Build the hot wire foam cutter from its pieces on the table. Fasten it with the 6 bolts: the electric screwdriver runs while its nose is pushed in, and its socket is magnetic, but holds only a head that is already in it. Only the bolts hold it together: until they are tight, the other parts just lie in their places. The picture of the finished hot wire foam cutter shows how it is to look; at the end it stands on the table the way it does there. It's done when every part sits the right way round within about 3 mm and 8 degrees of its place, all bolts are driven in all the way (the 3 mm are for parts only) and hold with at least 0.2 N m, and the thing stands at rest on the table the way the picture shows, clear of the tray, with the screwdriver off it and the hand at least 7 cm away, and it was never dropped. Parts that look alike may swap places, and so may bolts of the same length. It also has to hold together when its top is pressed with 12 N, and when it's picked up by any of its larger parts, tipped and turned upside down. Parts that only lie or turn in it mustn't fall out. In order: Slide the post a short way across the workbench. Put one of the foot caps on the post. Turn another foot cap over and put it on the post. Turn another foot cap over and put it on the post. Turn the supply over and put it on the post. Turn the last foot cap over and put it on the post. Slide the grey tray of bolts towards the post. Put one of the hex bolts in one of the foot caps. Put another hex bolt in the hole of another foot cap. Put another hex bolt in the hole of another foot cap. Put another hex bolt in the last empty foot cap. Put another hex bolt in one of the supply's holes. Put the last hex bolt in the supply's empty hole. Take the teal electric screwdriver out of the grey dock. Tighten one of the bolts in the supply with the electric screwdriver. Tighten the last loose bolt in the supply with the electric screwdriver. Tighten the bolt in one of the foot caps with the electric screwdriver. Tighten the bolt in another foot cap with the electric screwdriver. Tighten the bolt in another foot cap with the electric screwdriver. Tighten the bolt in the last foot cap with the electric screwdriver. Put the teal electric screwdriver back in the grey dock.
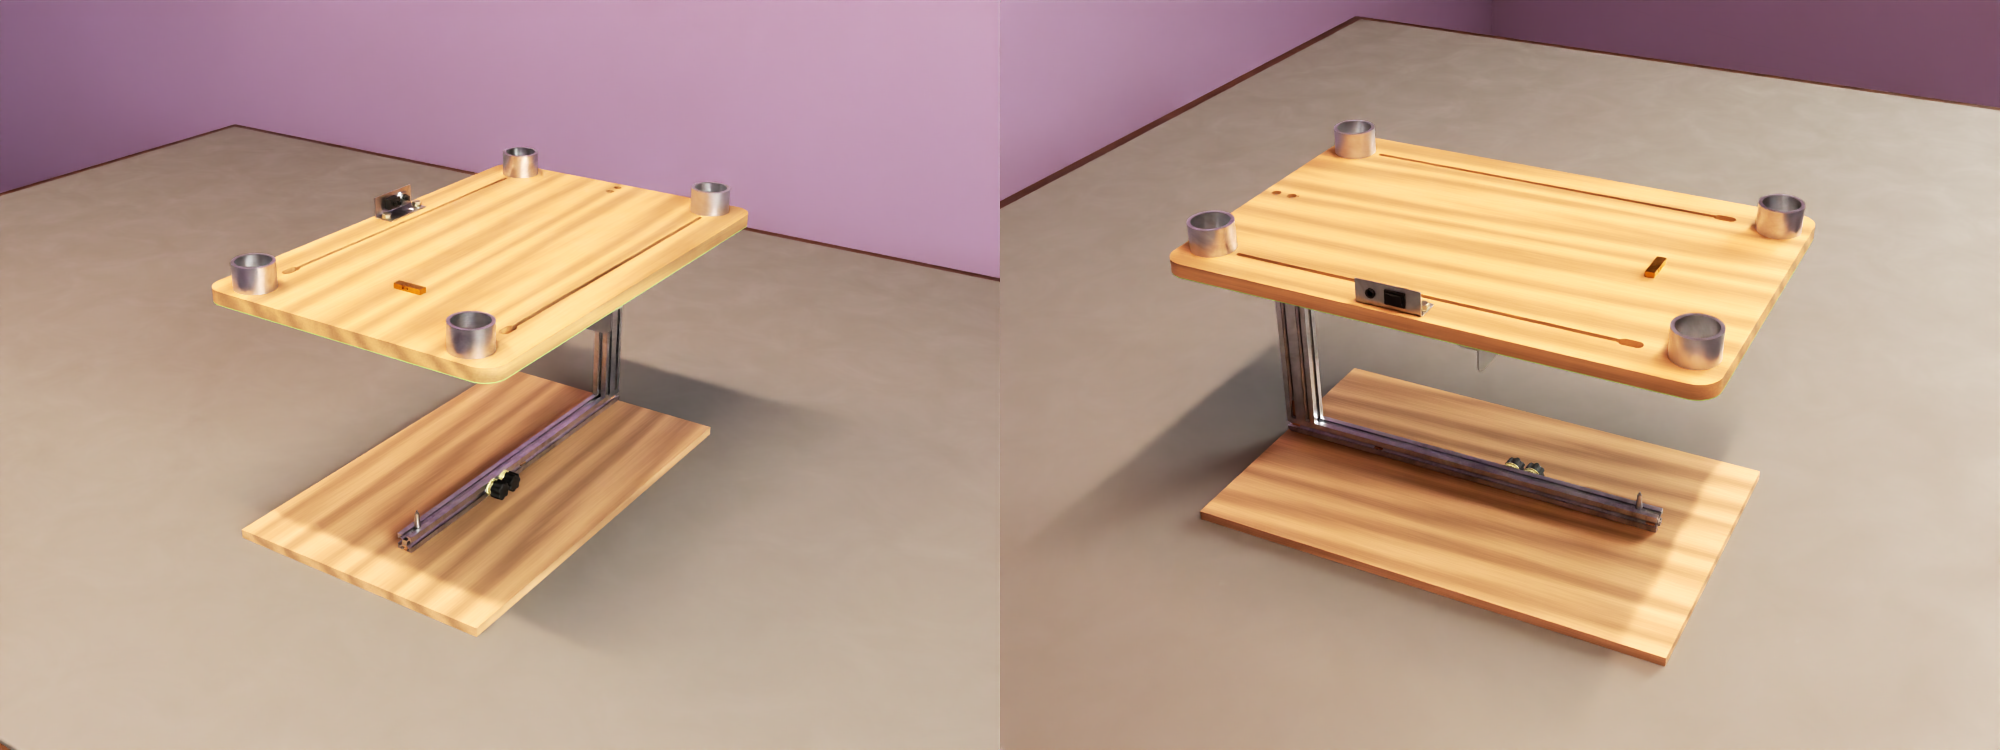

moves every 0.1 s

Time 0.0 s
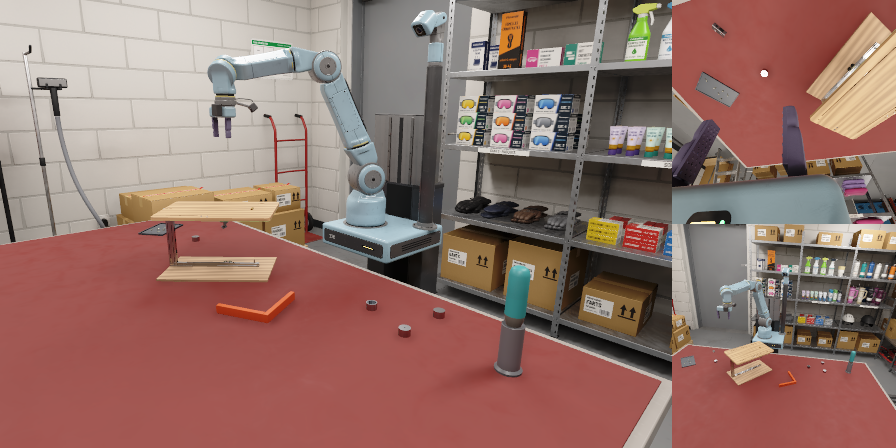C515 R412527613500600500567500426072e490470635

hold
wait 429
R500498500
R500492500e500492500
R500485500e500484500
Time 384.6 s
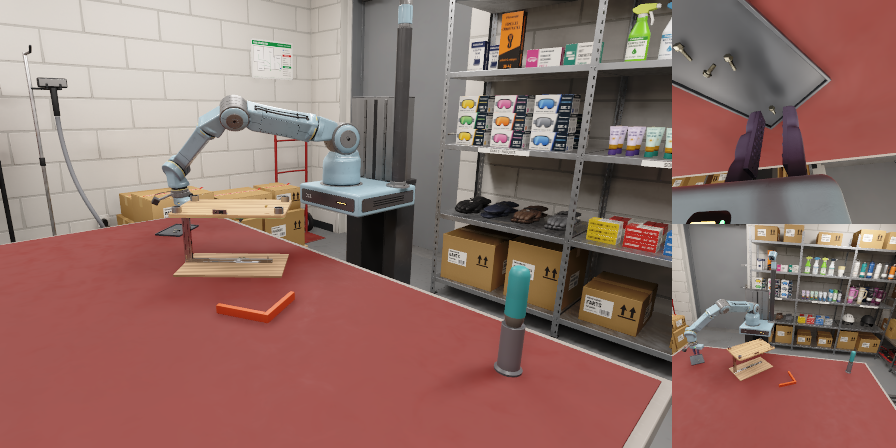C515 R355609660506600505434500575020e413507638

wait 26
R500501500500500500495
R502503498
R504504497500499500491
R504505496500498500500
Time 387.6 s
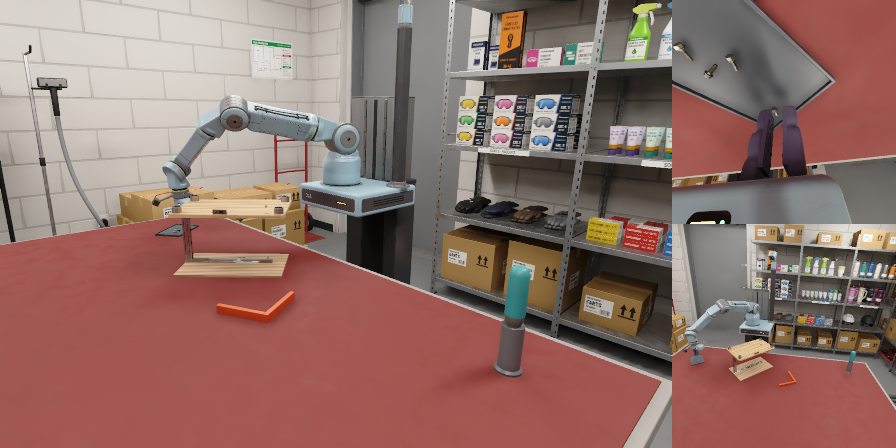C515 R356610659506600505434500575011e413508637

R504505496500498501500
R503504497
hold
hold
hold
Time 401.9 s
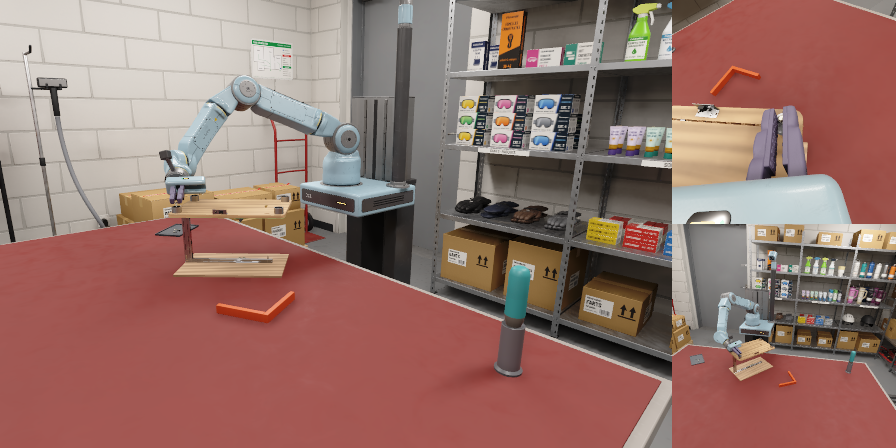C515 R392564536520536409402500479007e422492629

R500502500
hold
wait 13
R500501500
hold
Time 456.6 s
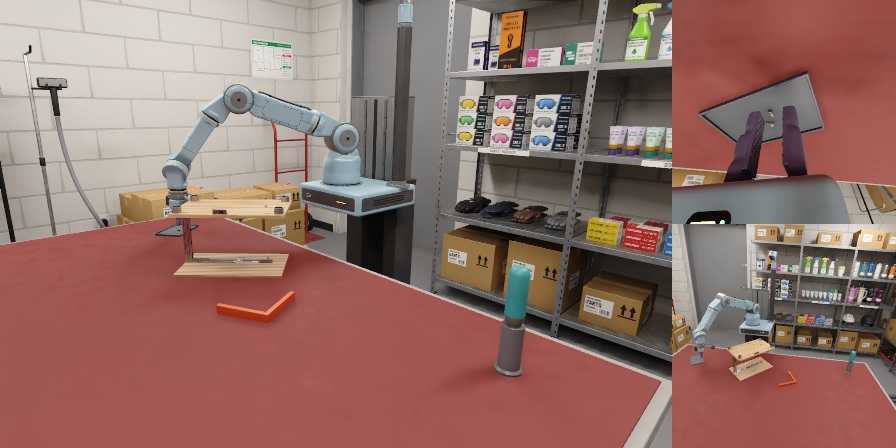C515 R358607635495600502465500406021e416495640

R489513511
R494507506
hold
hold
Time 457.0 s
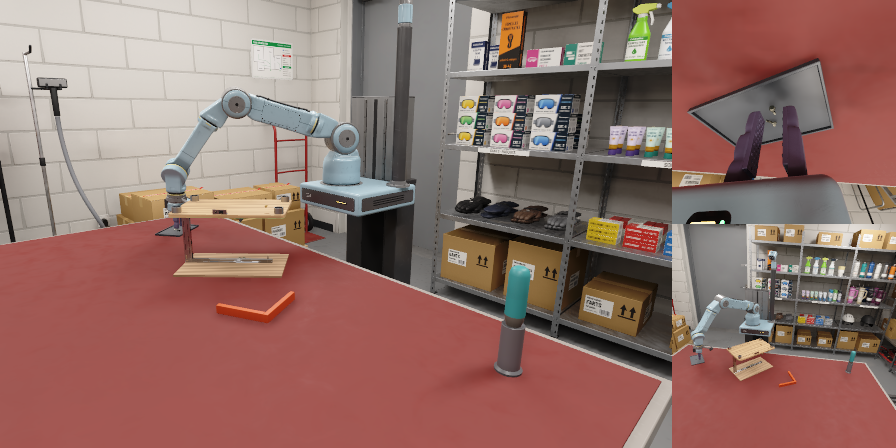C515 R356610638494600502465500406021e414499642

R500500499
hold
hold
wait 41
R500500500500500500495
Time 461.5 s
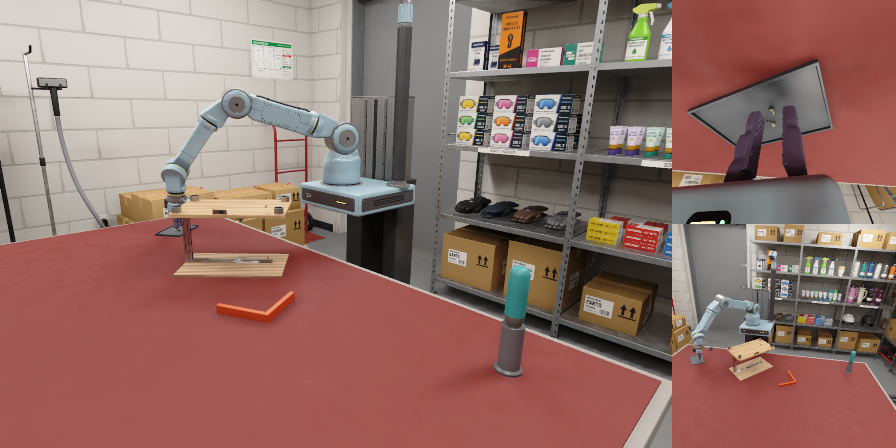C515 R356610638494600502465500406021e414499642

R500501502
R501504504500500500492
R502505505
R503505505
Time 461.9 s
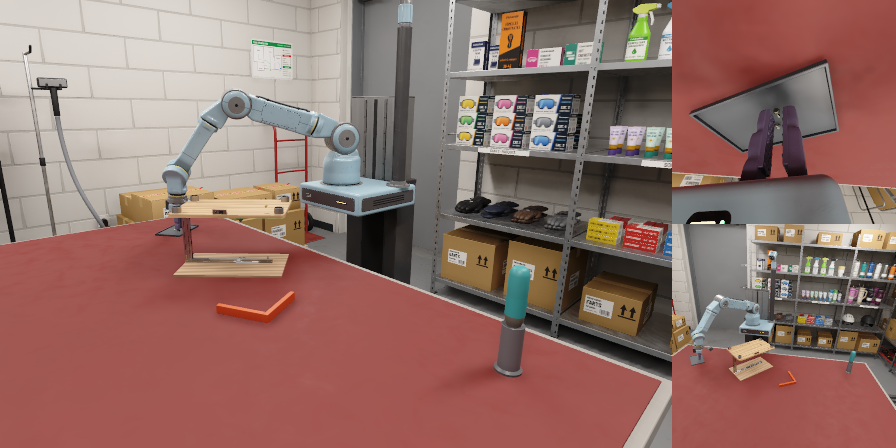C515 R356611639494600502465500406010e413499643

R502503503
hold
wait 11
R500501500
R500504501
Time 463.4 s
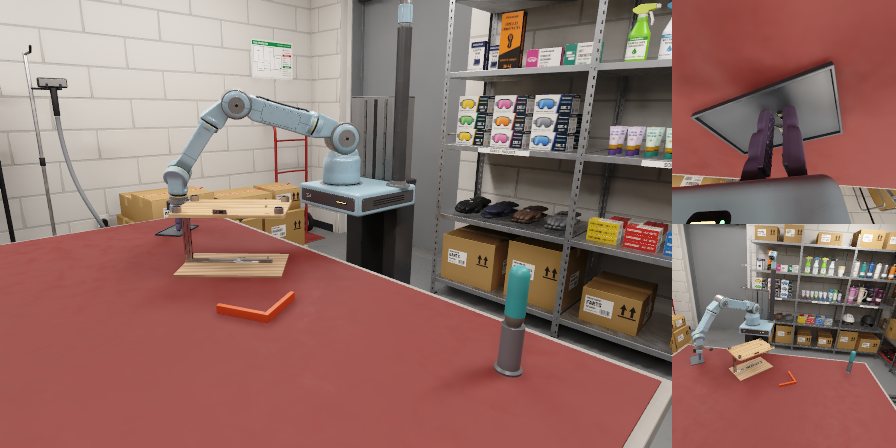C515 R357612640494600502465500406010e413499643

R500507501
R500505500
hold
hold
R500500500
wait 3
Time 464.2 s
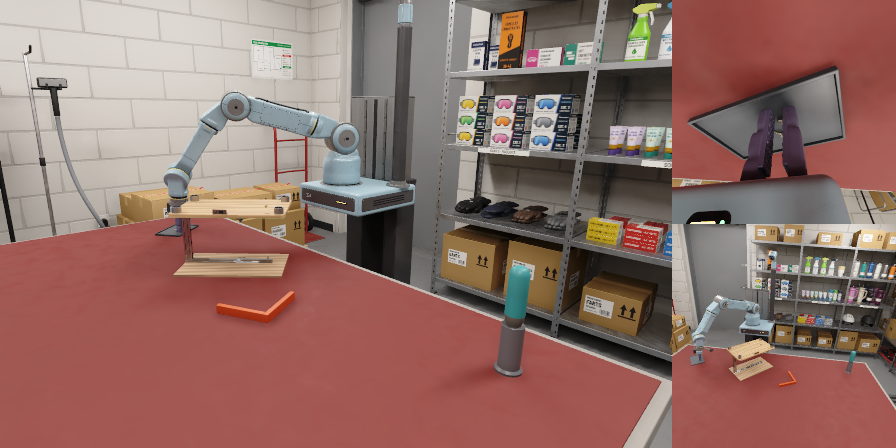C515 R357614640494600502465500406010e413501644

R500500500500500500503
hold
R500500500500500500494
hold
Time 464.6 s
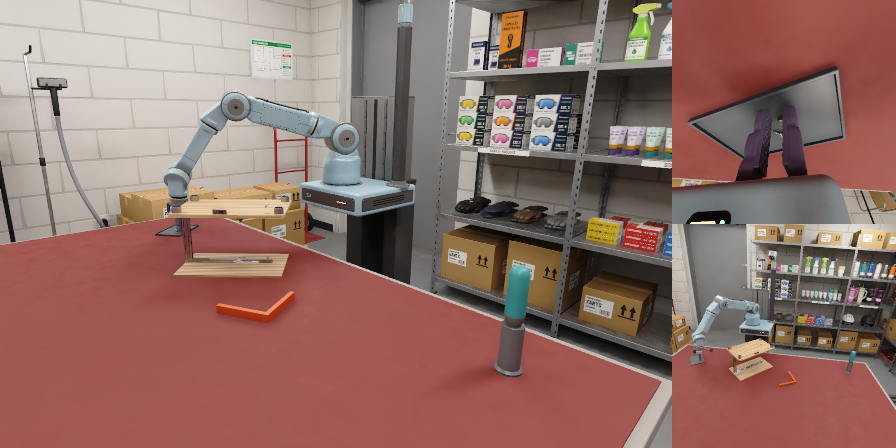C515 R357614640494600502465500406009e413501644

hold
hold
R500500500500500500497
hold
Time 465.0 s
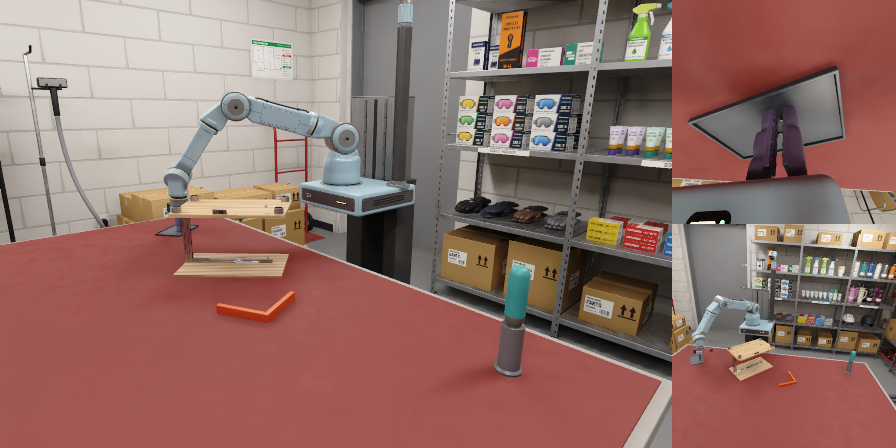C515 R357614640494600502465500406006e413501644

hold
hold
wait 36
R500498500
R500493500
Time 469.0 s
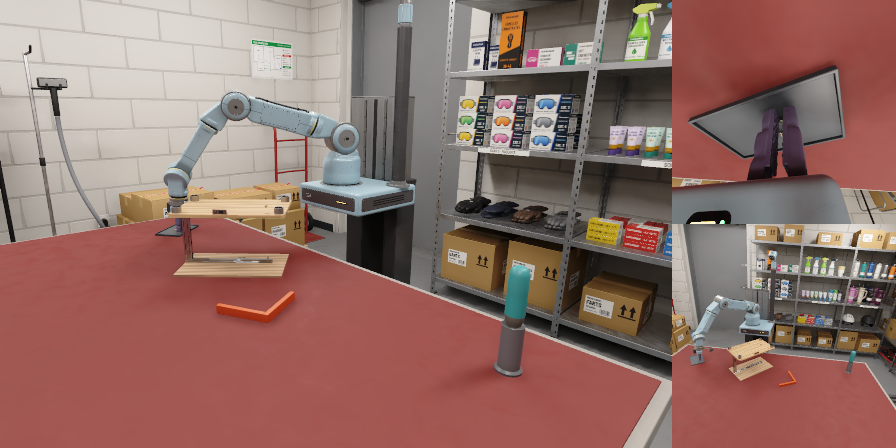C515 R357614640494600502465500406006e413501644

R501486499
R505479494500501499500
R510473487499501498500
R514468478498502496500
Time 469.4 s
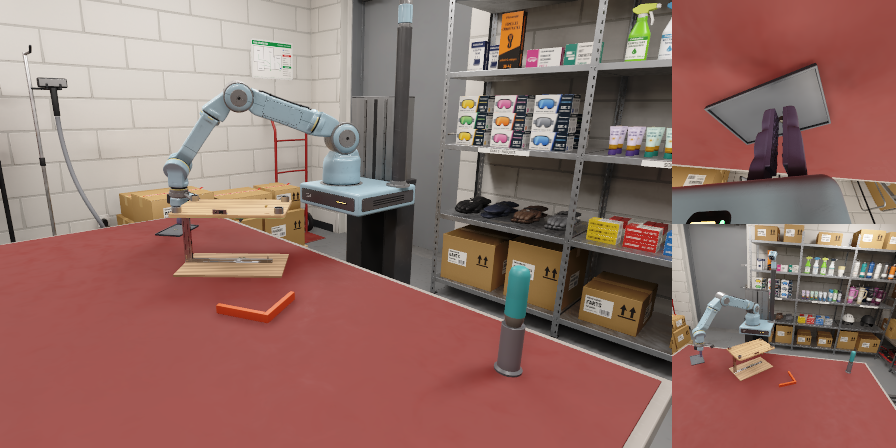C515 R360603636496600501464500407006e416493642

R518466472497504493500
R519467468496505492500
R520467467495505491500
R522466466495505489500
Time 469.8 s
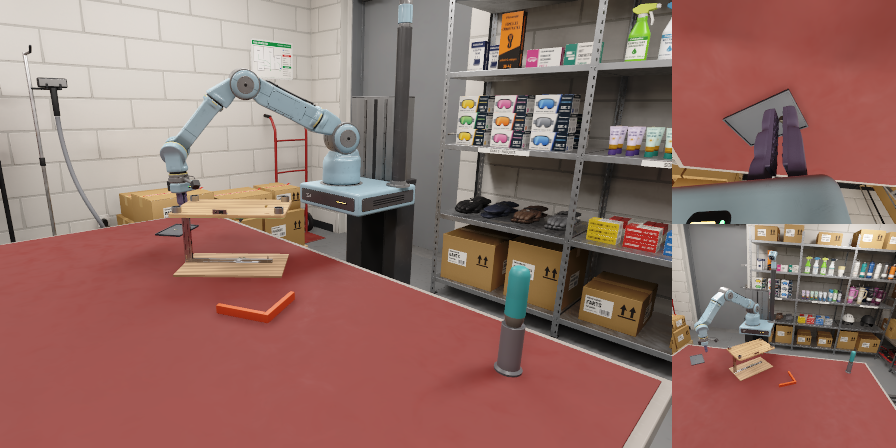C515 R368588622508600495457499410006e422483638

R523466464494506489500
R523468463494506489500
R523469462493505488500
R523469461492504487500
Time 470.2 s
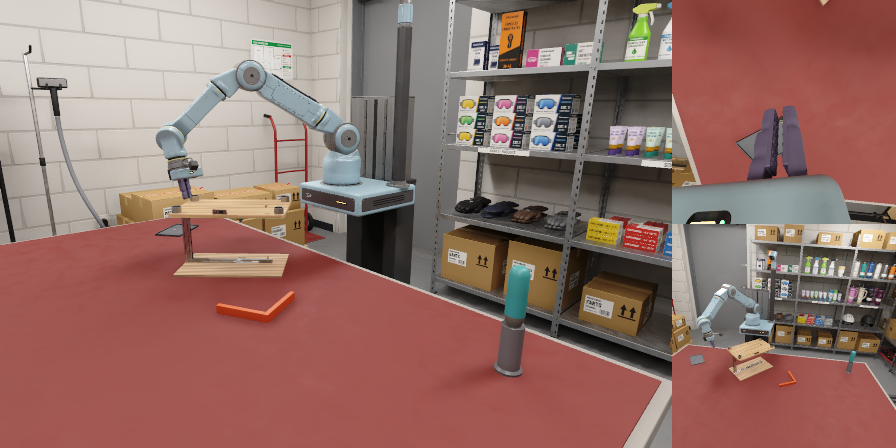C515 R378574606523596484449498414006e427477636

R523470462492504486500
R524471462492504486500
R525473461491504486500
R526475461490504486500
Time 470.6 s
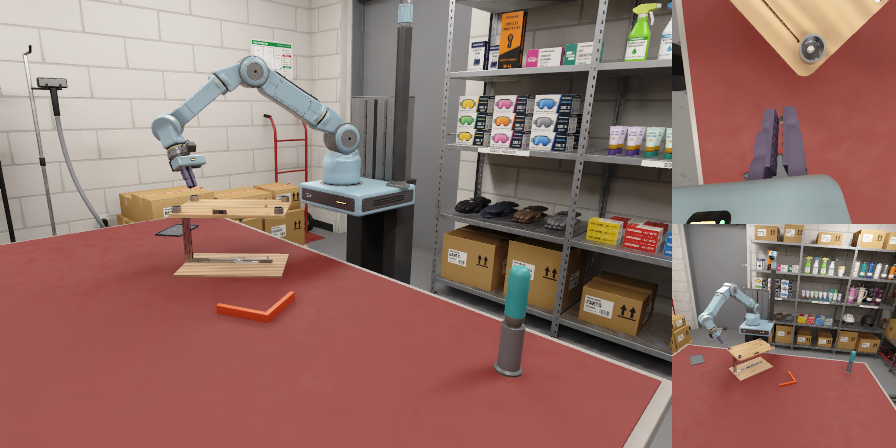C515 R387563591538588472444498417006e429474635

R527477460490503485500
R528478458490503484500
R528479456490502484500
R528482456489502484500
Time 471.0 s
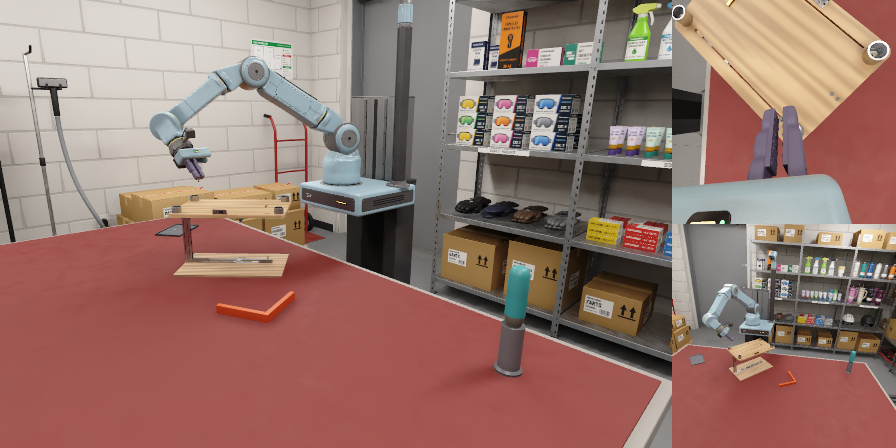C515 R400552570557570456440499420006e429475632

R528487456489502484500
R529493456489501484500e494518491
R528499455489501485500
R525509459490501487500
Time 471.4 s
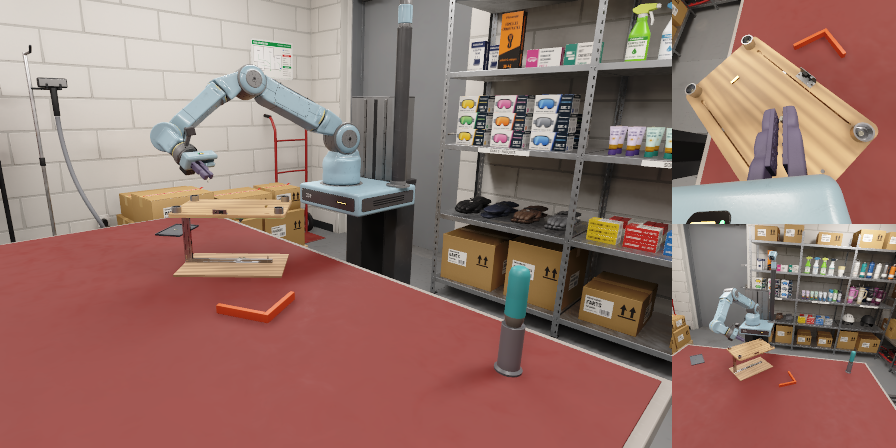C515 R412550551570547446439500421006e427483628

R522518463492500489500
R517524471495500493500
R512525480497500496500
R507519489
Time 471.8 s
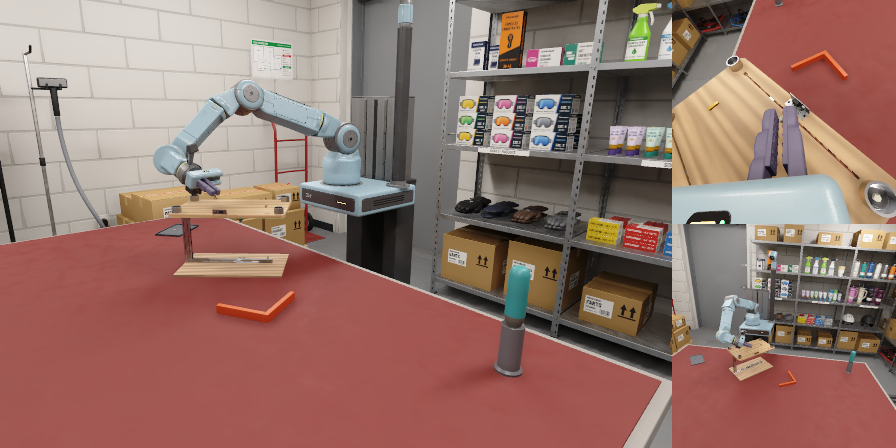C515 R419560539574536443439500421006e425495620

R503513494499501499500
R502506498
hold
hold
R499500500
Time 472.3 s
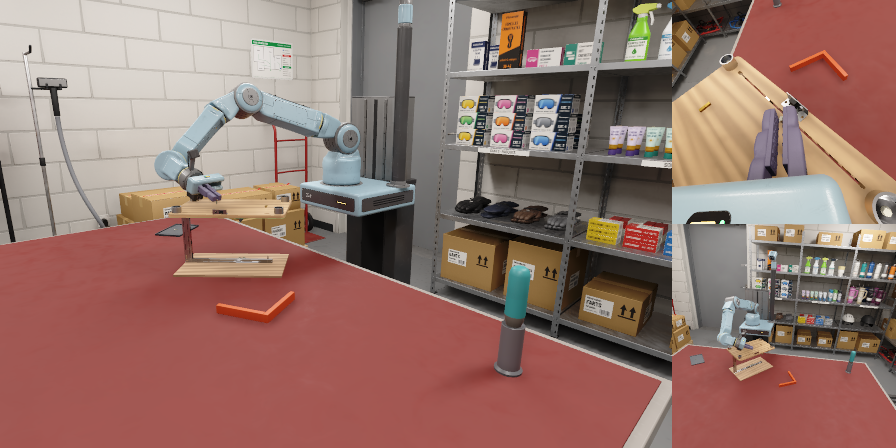C515 R419562538574535442438500421006e425498619

hold
hold
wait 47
R503500498
R508500495
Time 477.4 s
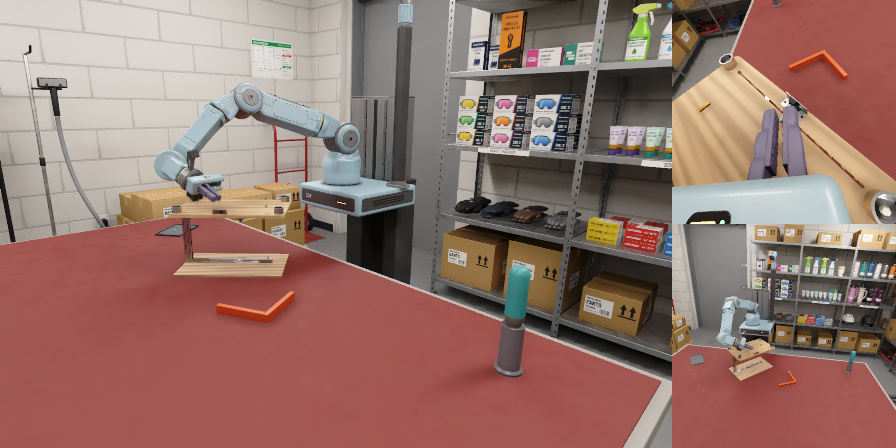C515 R419562538573536442438500421006e425498619

R512499491
R515499488
R514502488
R512505490
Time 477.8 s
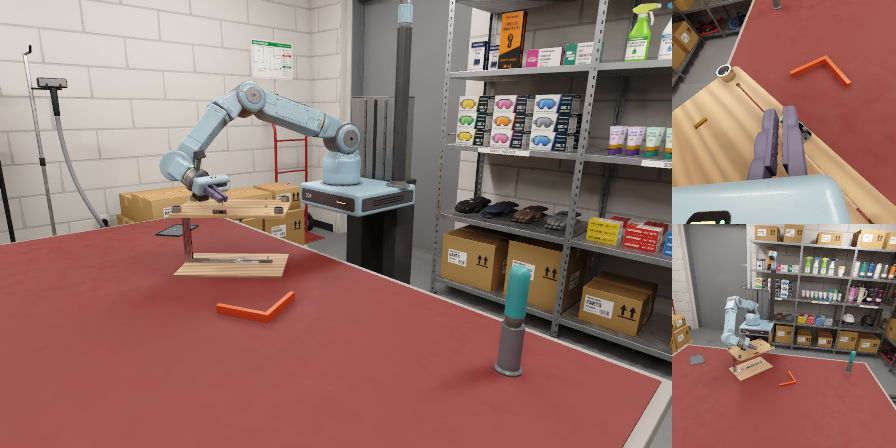C515 R425562533574536442438500421006e428497616

R507508494
R503509498
R500506500
hold
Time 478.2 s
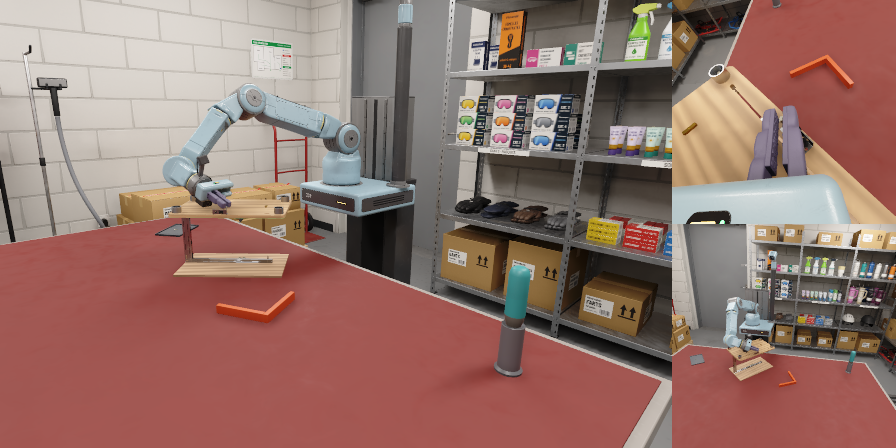C515 R427565532573535442438500421006e428499615

hold
R500501500
hold
hold
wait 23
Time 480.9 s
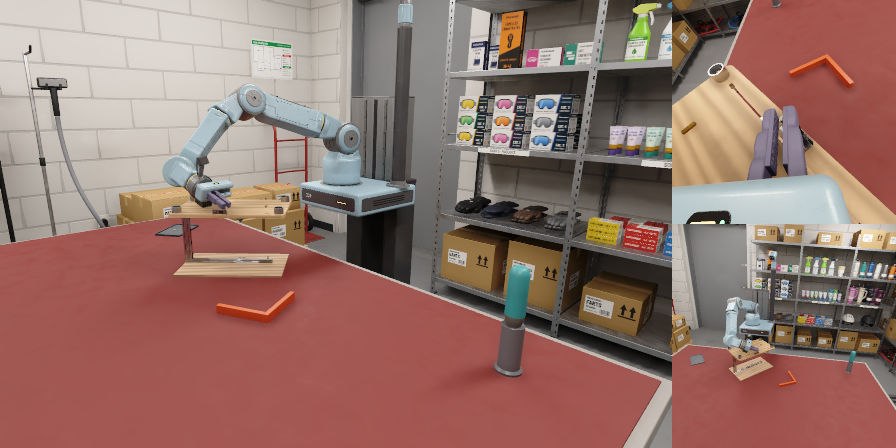C515 R427565532573536442438500421006e428499614

R501500500499499501500
hold
R501500500499500501500
R501500500499500501500
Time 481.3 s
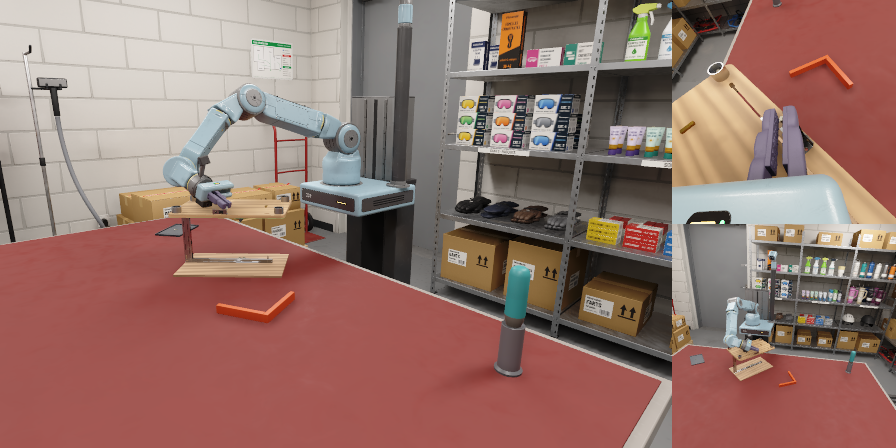C515 R427565532573536442439498421006e428499615

hold
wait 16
R499500500500500501500
hold
R500500500
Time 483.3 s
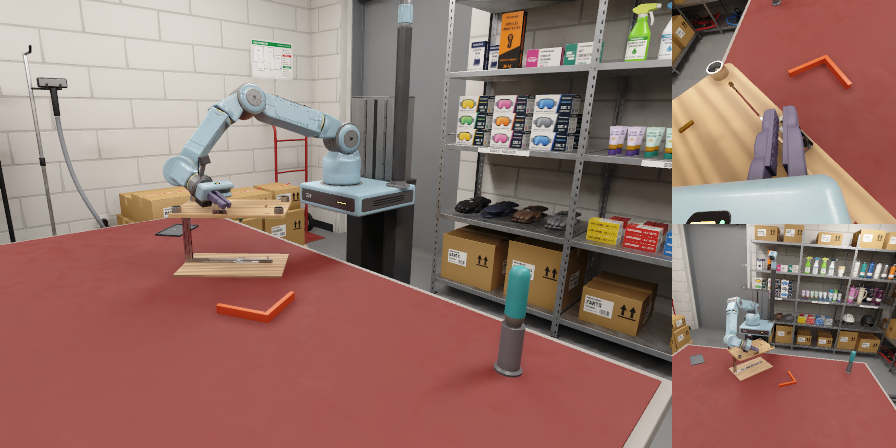C515 R427565532573536442439497421006e428498615

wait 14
R500500500500500499500
R500500500500501498500
R499500500
hold
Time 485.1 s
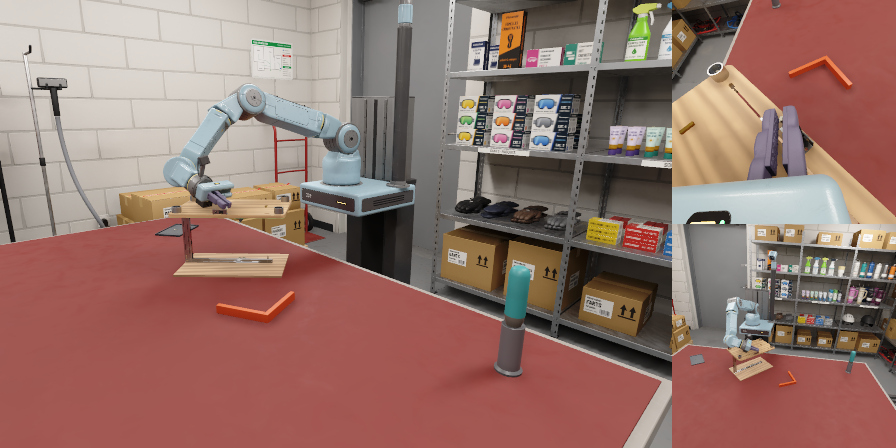C515 R427565532573535442438498421006e428499615

hold
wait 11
R500500500500500500505
hold
hold
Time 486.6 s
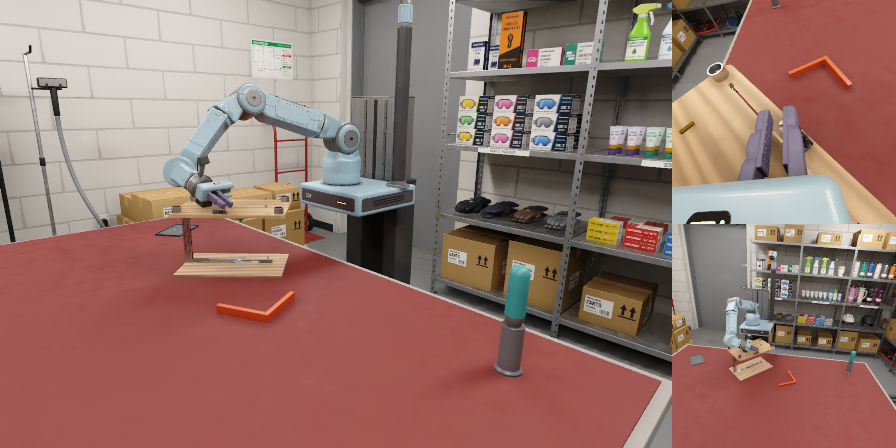C515 R427565532573535442438498421011e428499615

hold
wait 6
R500499500
R500497500500500500509
R499495499
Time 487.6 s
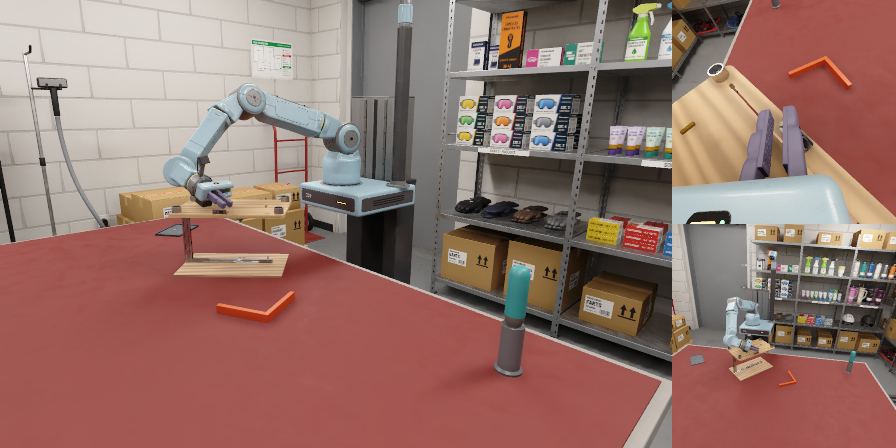C515 R427565532573535442438498421012e428498615

R498493497500500500518
R496494494
R496496493
R497498495
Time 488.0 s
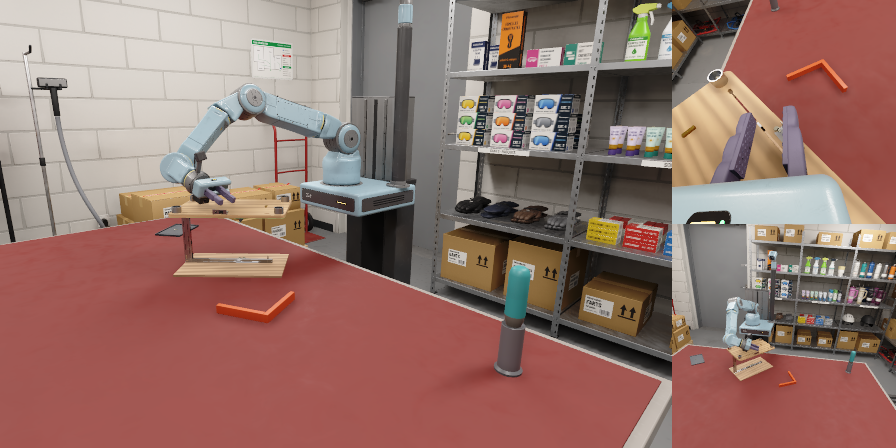C515 R426563530573535442438498421030e428499614

hold
hold
hold
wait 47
R499496501
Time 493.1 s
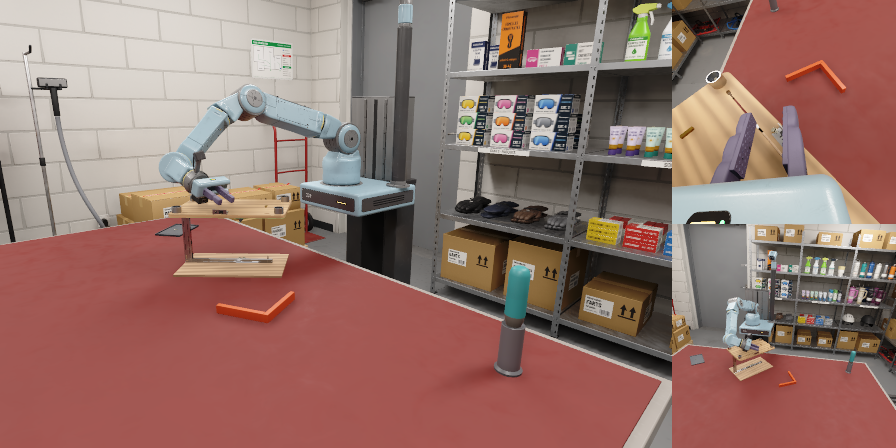C515 R425562529573535442438498421030e428499614

R497490504501500500503
R493483510503501500503
R490477515505502500495
R485475523509504500500
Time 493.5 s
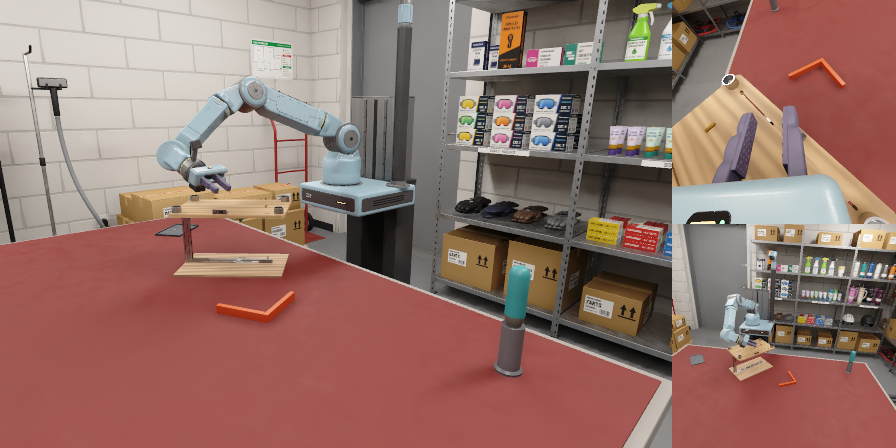C515 R422554534572538442436503423027e429493617

R479477530514506500497
R473485538519508500500
R470494543522510500500
R469503543524512500500
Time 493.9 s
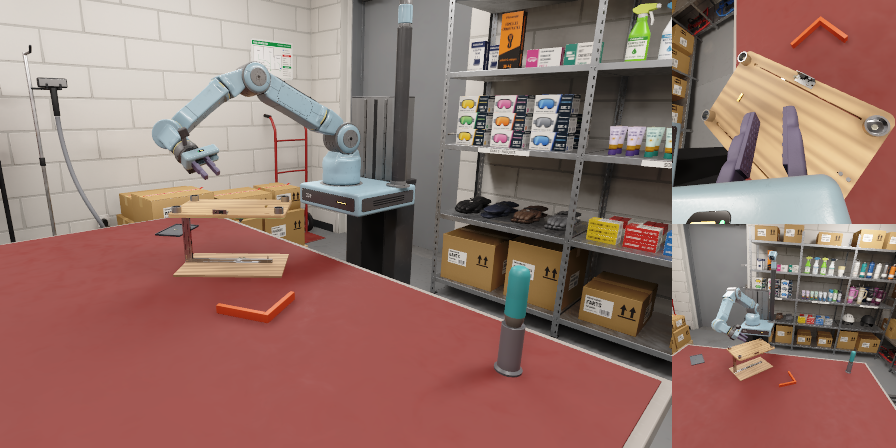C515 R410549552564555446427524437026e431481623

R469509542524513500500
R470514541523514501500
R471517544523515501497
R472519544522516502500
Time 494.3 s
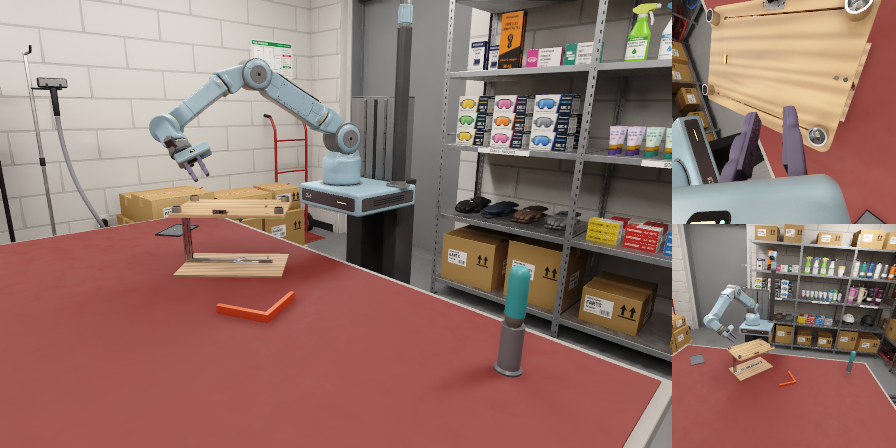C515 R399554568555570454417540461024e432477626

R472522542521517502497
R472523540520517503500
R472525539519517503500
R473525538518517503500
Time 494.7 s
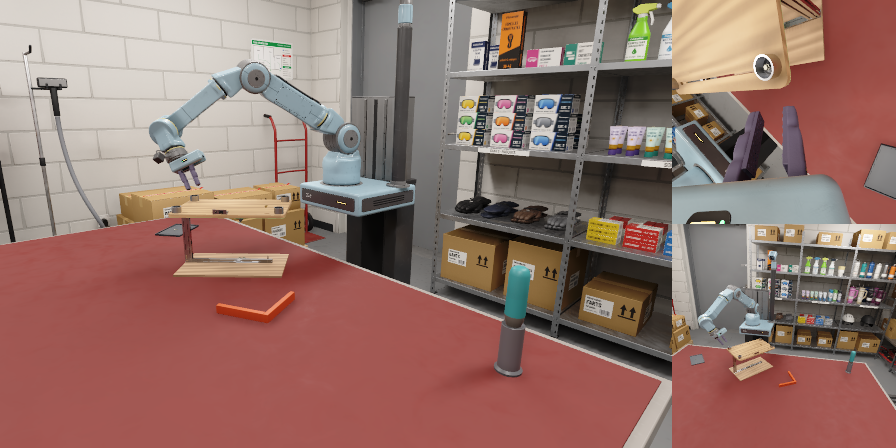C515 R385565589541585467410543502021e431478626

R473526538517517504500
R474526539517518504500
R475525537515518505503
R475527537514517505503
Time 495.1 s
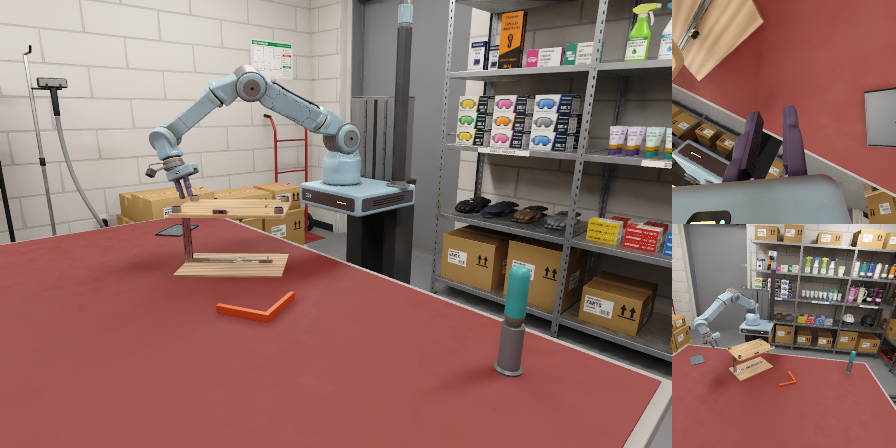C515 R374576605528594479413534535025e429484624

R475528537513516505503
R474529538512516506496
R474528539512516506500
R474529539511516506500
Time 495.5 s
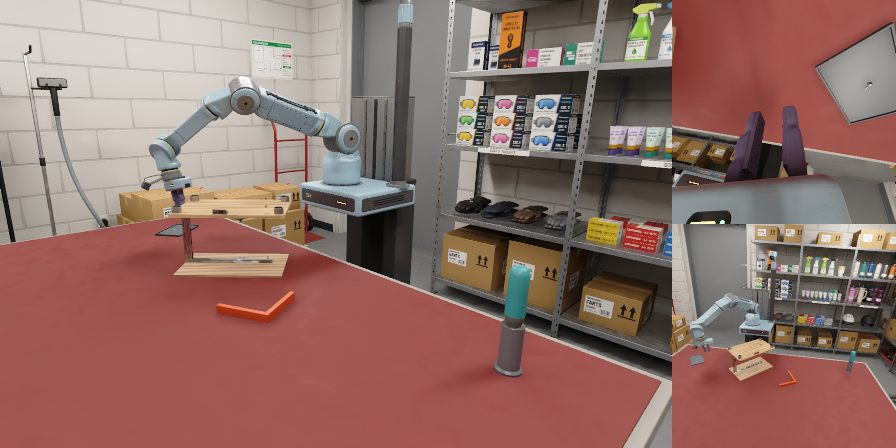C515 R363589622517598492423519561020e424494623

R475530538509515506500
R475530536508513506500
R474530534507512506500
R476528531506510505500
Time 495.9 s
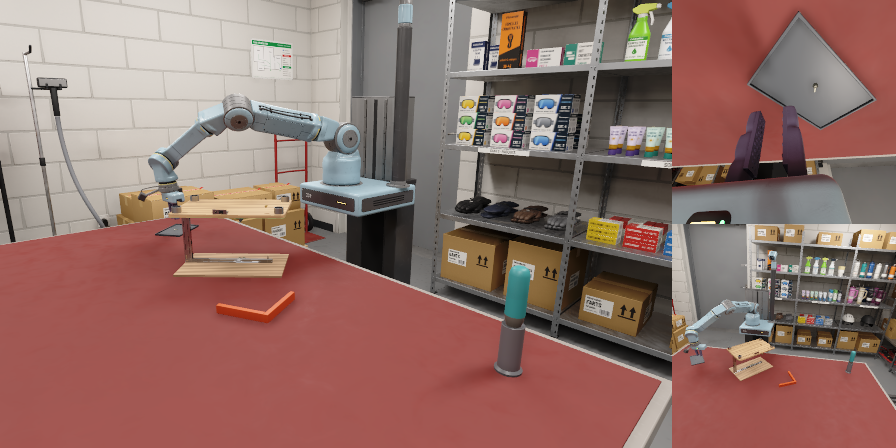C515 R353602638509600501436505576020e418507626

R480525527504507504500
R485519521502504503500
R491513513501502501500
R495507507
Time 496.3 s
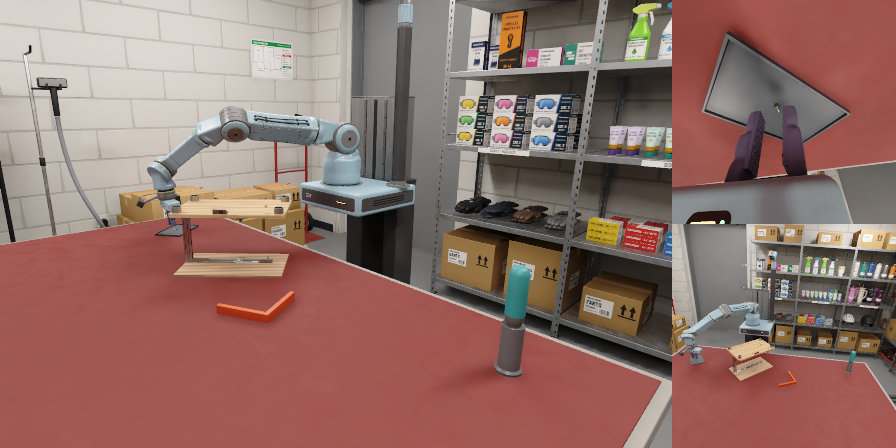C515 R347609646506600504440500580020e414516631

hold
hold
hold
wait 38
R500500500500501501495
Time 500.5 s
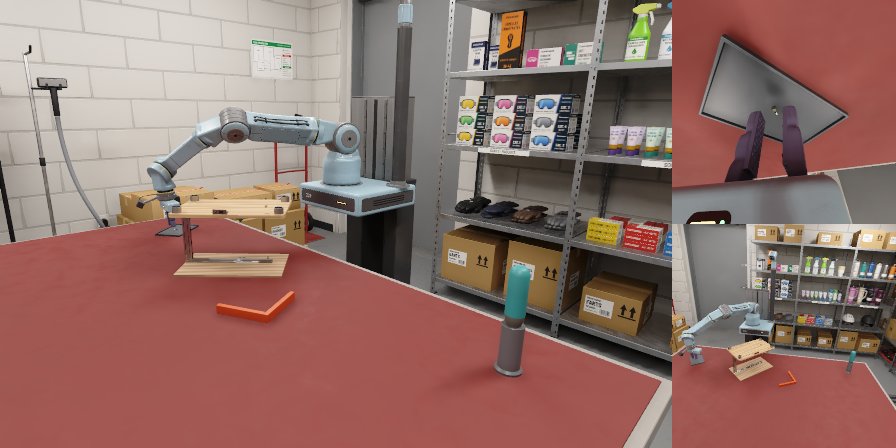C515 R347609646506600504440500580020e413517632

R501502499
R502504497500500500491
R503506496
R503506496
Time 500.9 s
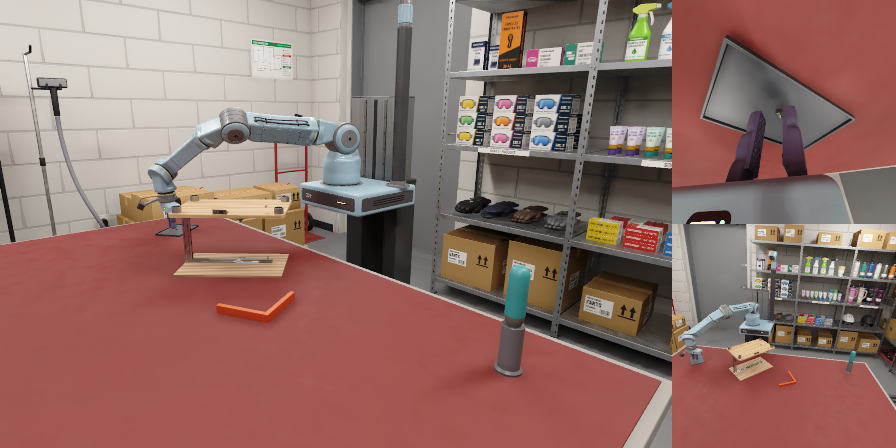C515 R348611645506600504441500580013e414518631

hold
R501501499
hold
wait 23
R501503500
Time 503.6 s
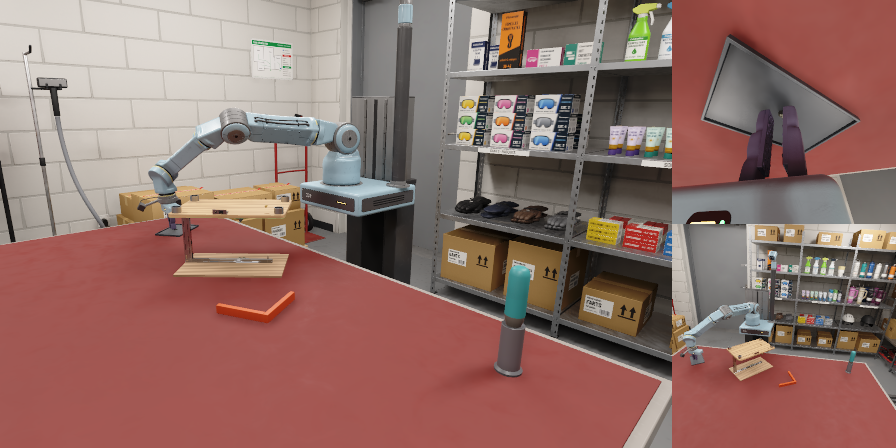C515 R348612645506600504440500580011e414518630

R501506501
R501506501
R500503500
hold
